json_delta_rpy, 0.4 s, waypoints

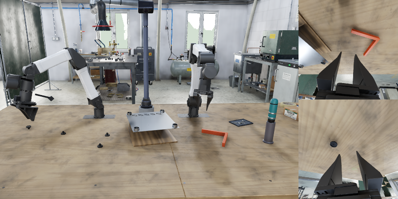R 276 -620 77, 20 -19 -96, 67 75 -1, 46. L 339 278 141, 24 -12 -96, 38 92 -2, 38. Camera 1451 -45 502, -96 4 -27, 4 100 0

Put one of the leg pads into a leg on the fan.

{"right": {"position": {"x": -33.2, "y": -32.7, "z": -20.2}, "rotation": {"roll": 0.2, "pitch": 0.0, "yaw": -6.1}}, "left": {"position": {"x": 0.3, "y": -0.2, "z": 0.1}, "rotation": {"roll": 0.0, "pitch": -0.1, "yaw": -0.1}}}
